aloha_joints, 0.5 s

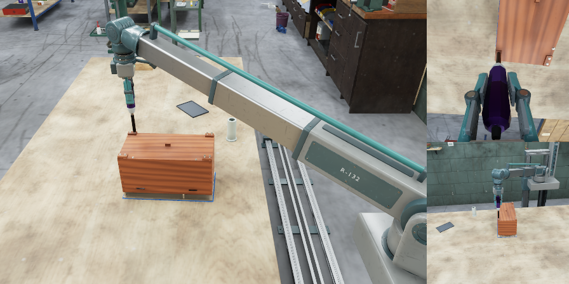R joints 37 103 252 252 -1 -103 -41, 795 -573 321, 0 -2 -100, -6 100 -2, 29. Torso joints 605. Base. Camera 537 599 899, -2 -84 -55, -100 2 0
[0.651, 1.793, 0.252, 0.252, -0.017, -1.791, -0.719, 0.30, 0.605, 0.000, 0.000, 0.000]

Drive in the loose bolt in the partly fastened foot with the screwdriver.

[0.652, 1.785, 0.252, 0.252, -0.015, -1.790, -0.720, 0.00, 0.605, 0.000, 0.000, 0.000]
